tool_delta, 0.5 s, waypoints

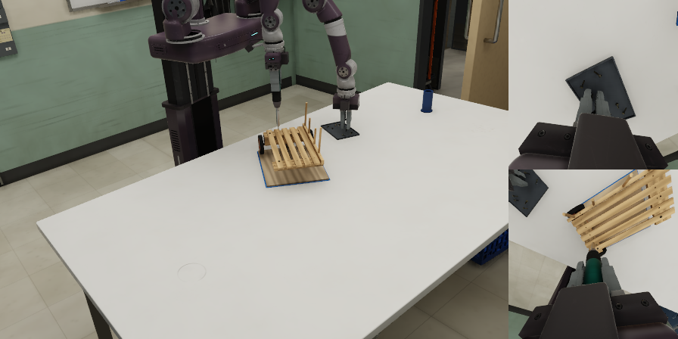R 34 533 1607, 1 100 1, -21 1 -98, 31. L 298 761 1753, 0 100 0, -95 0 32, 10. Base. Camera 794, -4 47 88, 100 8 0

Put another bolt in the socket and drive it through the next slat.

R500500499500500500490 L500501515 B500500500
